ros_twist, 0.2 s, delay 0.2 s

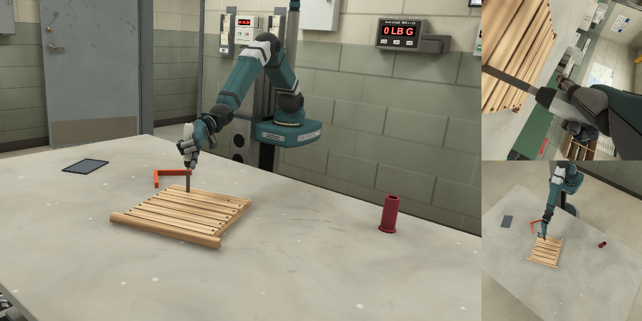R 119 -757 154, -49 -79 -37, 83 -55 6, 0, tips 65 96 79, 22 33 71, 5 34 60. Base. Camera 977 -1580 501, -57 77 -29, 79 60 6

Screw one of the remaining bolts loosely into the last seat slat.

twist: {linear: {x: 0.000, y: 0.000, z: 0.000}, angular: {x: 0.00, y: 0.00, z: 0.00}}
gripper: {position: 0.000}
thumb: {thumb_x: 0.000, thumb_y: 0.000, thumb_z: 0.000}
index: {index_x: 0.000, index_y: 0.000, index_z: 0.000}
middle: {middle_x: 0.000, middle_y: 0.000, middle_z: 0.000}
cmd_vel: {linear: {x: 0.000, y: 0.000}, angular: {z: 0.00}}
